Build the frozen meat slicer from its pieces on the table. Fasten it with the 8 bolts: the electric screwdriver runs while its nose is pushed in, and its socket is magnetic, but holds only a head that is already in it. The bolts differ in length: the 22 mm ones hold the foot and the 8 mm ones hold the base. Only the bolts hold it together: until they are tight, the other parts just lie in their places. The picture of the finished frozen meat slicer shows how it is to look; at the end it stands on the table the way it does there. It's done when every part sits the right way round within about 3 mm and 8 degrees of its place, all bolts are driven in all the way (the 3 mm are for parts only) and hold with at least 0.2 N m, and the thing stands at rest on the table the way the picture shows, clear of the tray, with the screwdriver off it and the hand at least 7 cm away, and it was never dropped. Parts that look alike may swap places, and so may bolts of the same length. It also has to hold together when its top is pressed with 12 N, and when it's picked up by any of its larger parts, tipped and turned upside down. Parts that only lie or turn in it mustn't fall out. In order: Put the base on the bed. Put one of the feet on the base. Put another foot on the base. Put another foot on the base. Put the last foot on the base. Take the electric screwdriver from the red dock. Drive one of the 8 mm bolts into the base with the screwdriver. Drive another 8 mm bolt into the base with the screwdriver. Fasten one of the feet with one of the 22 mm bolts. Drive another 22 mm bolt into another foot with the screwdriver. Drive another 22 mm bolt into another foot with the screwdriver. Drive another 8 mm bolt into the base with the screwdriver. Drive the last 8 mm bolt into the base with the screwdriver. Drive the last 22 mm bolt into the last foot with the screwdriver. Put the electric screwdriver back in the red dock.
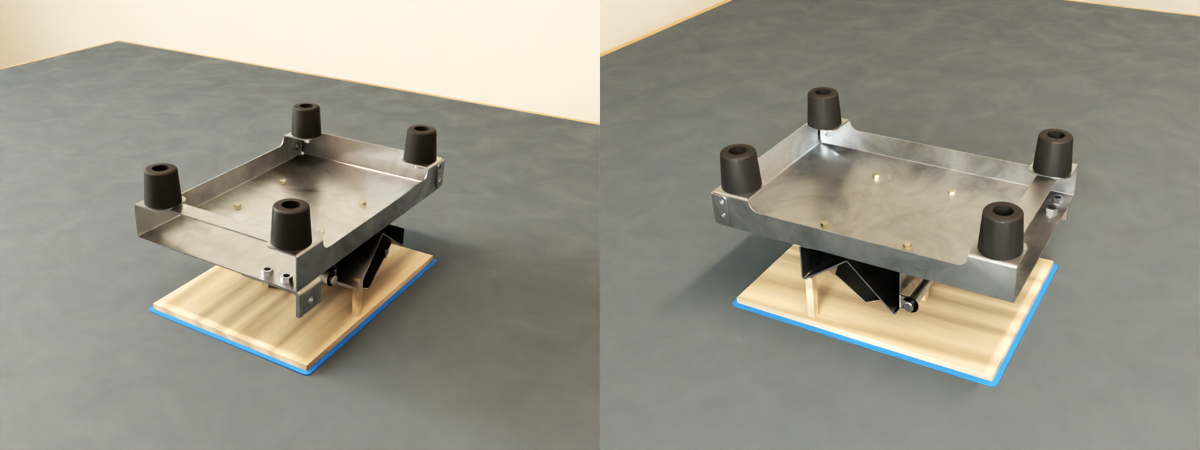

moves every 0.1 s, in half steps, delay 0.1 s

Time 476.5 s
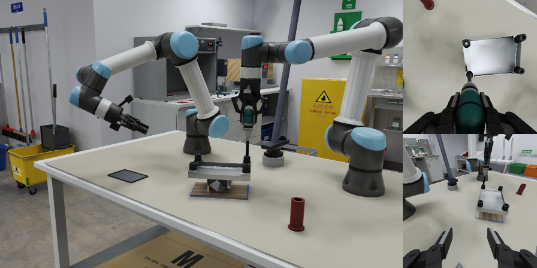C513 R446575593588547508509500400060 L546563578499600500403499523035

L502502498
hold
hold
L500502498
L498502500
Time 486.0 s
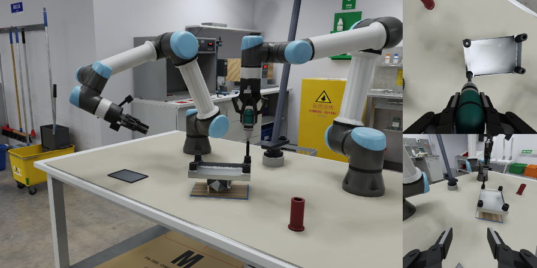C513 R446575593588546508509500400060 L546563578499600500403499523035

L498502500
L496502501
L498502502
L502502502
L504502499
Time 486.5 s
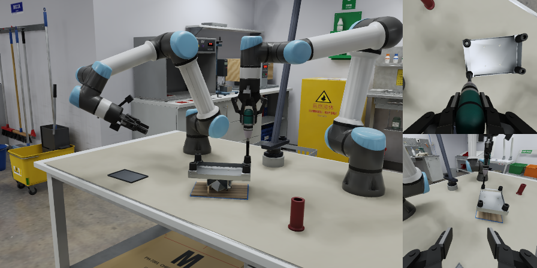C513 R446575593588547508509500400060 L546563578500600500403500523035

L504504497
L501504496
L499502496
L496502499
L496502501
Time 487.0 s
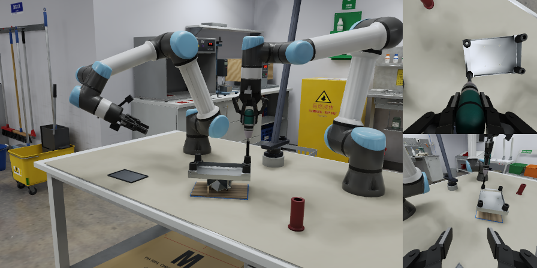C513 R446575593588547508509500400060 L546563577499600501403499523035

L496502503
L499500504
L500502502
L502506500
L502510498
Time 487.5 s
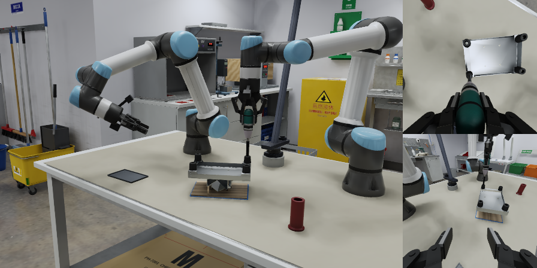C513 R446575593588547508509500400060 L546564578499600500403499523035

L500514498
L500514500
hold
hold
hold
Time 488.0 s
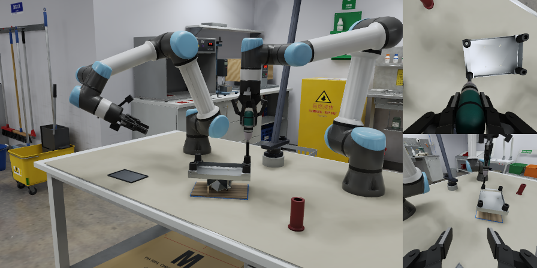C513 R446575593588547508509500400060 L546565577499600500403499523035

hold
hold
hold
L502508502
L502508498
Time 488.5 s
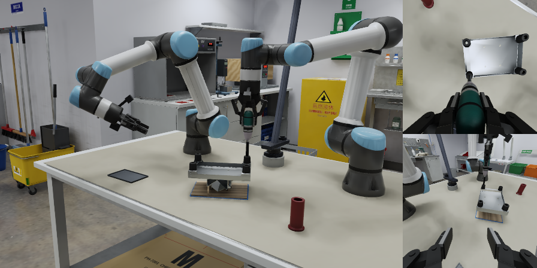C513 R446575593588547508509500400060 L546565578498600501403498523035

hold
hold
hold
hold
hold
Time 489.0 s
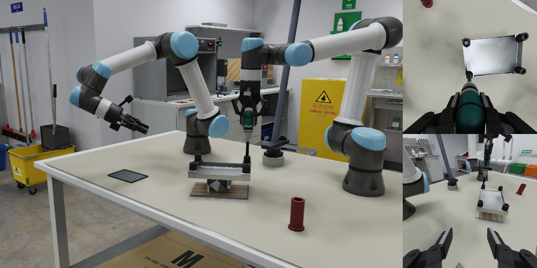C513 R446575593588547508509500400060 L546565578499600501403498523035

hold
hold
hold
hold
hold
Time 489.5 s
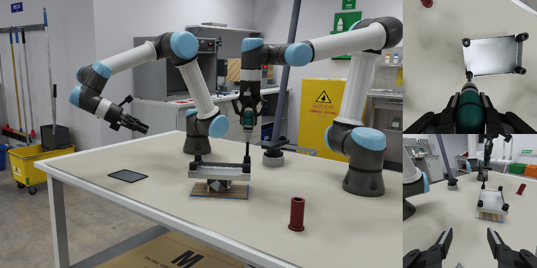C513 R446575593588547508509500400060 L546565578499600501403498523035

hold
hold
hold
hold
hold
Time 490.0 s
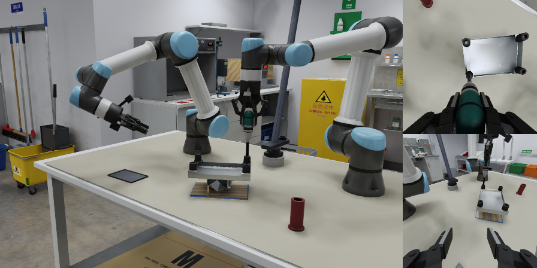C513 R446575593588547508509500400060 L546565578498600501403498523035

hold
hold
hold
L500508500
L500510500
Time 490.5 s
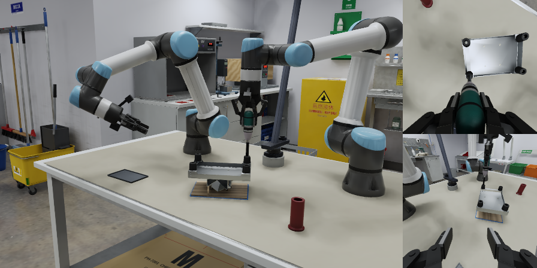C513 R446575593588547508509500400060 L546565578498600501403498523035

hold
hold
hold
L502508500
hold
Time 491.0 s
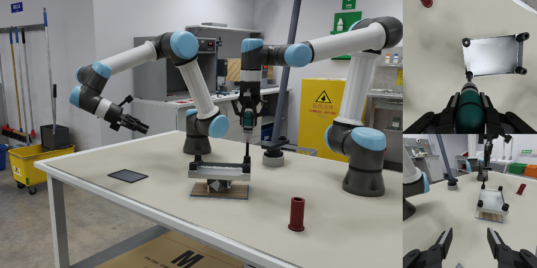C513 R446575593588547508509500400060 L546566578499600501403499523035

hold
hold
hold
hold
hold
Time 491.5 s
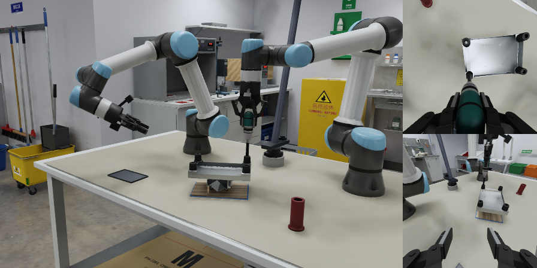C513 R446575593588547508509500400060 L546566578498600501403498523035

L500508500
hold
hold
hold
hold
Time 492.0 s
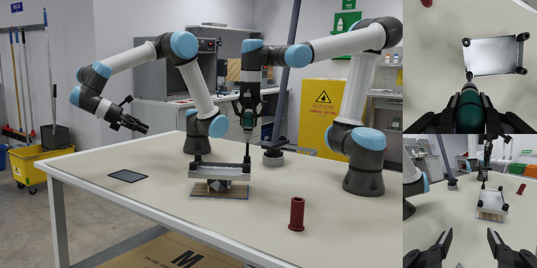C513 R446575593588547508509500400060 L546566578499600501403498523035

L502506498
hold
L502508500
L502508500
hold
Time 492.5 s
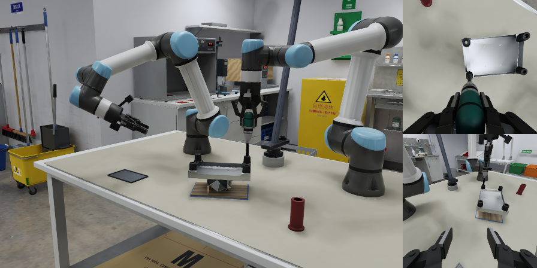C513 R446575593588547508509500400060 L546567578498600501403498522035

hold
hold
L502508500
hold
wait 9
L500502500
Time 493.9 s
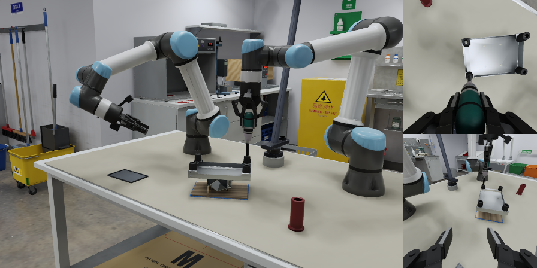C513 R446575593588547508509500400060 L546567578498600501403498523035

L502494498
L505478491
L510460482
L514446460
L520446439
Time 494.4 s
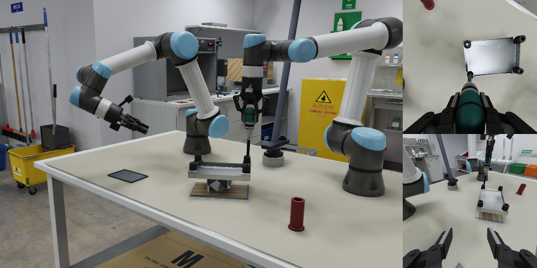C513 R446575593588546508509500400060 L547560575498600501403498523035

L525456422
L528466411
L529474403
L528480399498500498500
L528486397
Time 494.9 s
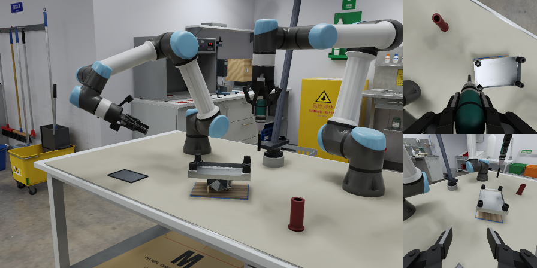C513 R446575593588547508509500400060 L555551549498600501403498523035

L530492399
L530500401
L530506401
L530514401
L532520398
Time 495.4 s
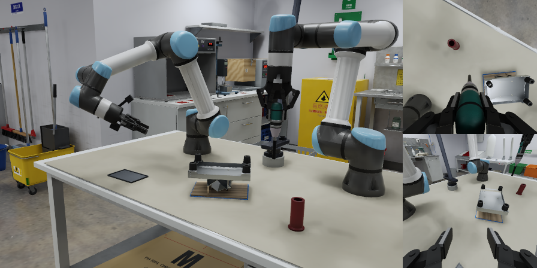C513 R446575593588547508509500400060 L562551525499600500403498523035

L534528400
L534532400
L531540409
L529546421
L520546443
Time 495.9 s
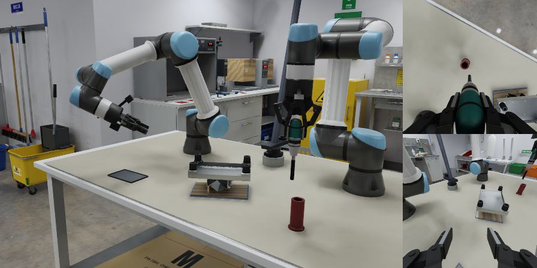C513 R446575593588547508509500400060 L571560499499600501403499523035

L511542464
L506532483
L501516496
L500506500
hold
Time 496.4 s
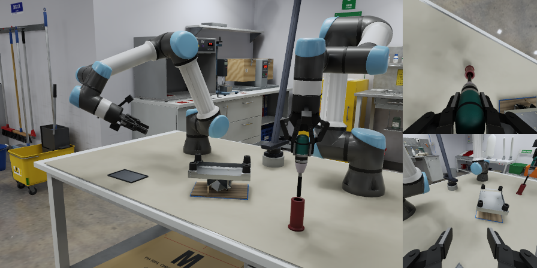C513 R446575593588547508509500400060 L573569493499600500403499523035

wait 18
L498500500
L498508500
L498520500
L500532500
L500544500
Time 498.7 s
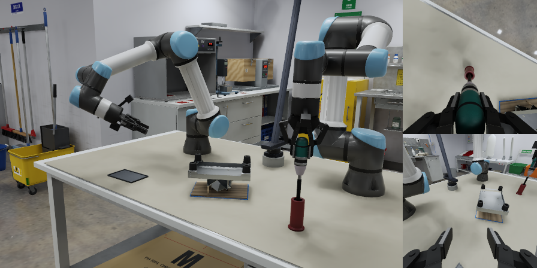C513 R446575593588547508509500400060 L573572493499600500403499523035

L502554500
L502554500
L500552500
L500544500
L500534500
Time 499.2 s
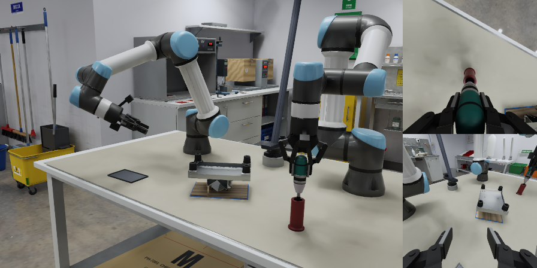C513 R446575593588547508509500400060 L573586492499600500403499523035

L500524500
L500516502
L500508500
L500504500
hold
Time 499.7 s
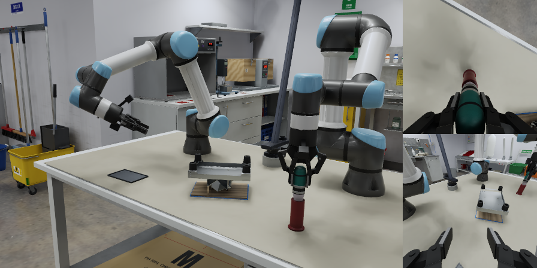C513 R446575593588547508509500400060 L573592493499600500403499523035

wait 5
L502504500500500498535
hold
hold
hold
hold
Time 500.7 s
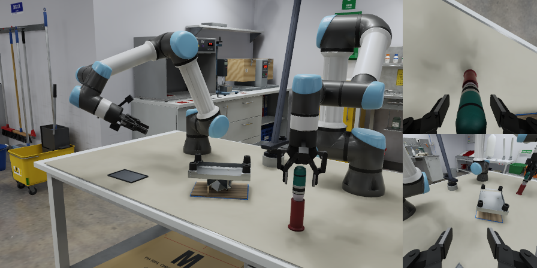C513 R446575593588547508509500400060 L573593493500600500403500523070

hold
L500498500
L500490500
L500478500
L498458500
L498440500
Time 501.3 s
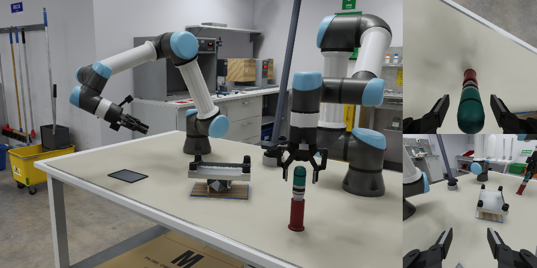C513 R446575593588546508509500400060 L573589493500600500403500523070

L500430500
L502428500
L500430498
L500438498
L500454500
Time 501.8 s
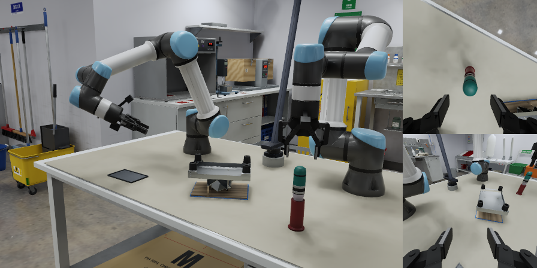C513 R446575593588546508509500400060 L573569493499600499403499523070

L502470500
L502486500
L500494498
hold
hold
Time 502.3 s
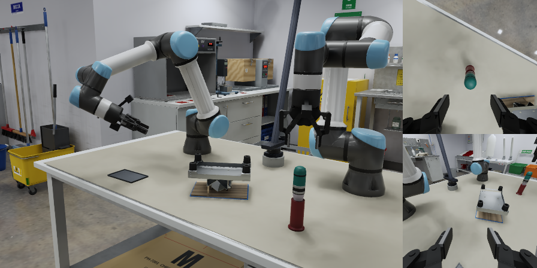C513 R446575593588546508509500400060 L573565492500600500403500523070

hold
hold
hold
hold
hold
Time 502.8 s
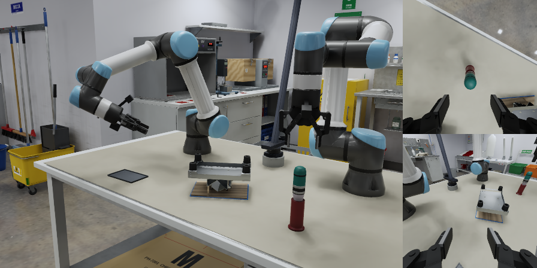C513 R446575593588547508509500400060 L573565492500600500403500523070

hold
hold
hold
hold
hold
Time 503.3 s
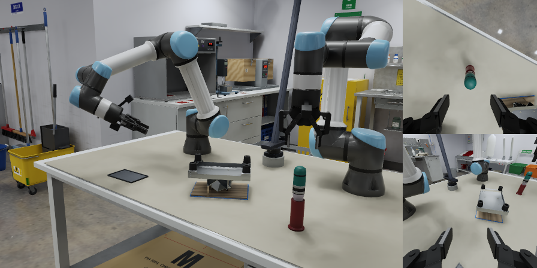C513 R446575593588547508509500400060 L573565492500600500403500523070

done
